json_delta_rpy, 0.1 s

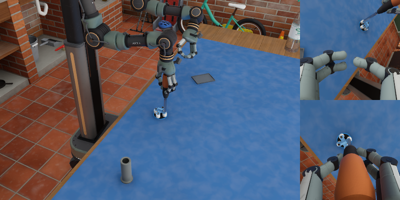R 464 -252 166, 2 -2 -100, 87 -50 3, 21, tips 0 -19 145, 12 20 146, -12 17 146. L 474 41 172, -5 -68 -74, -66 -53 53, 11, tips 0 15 129, 12 -14 131, -12 -13 131. Base. Camera 752 -1278 924, -26 75 -61, 94 34 1

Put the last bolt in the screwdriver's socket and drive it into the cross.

{"right": {"position": {"x": -0.5, "y": -0.2, "z": 2.0}, "grip": 0.05}}
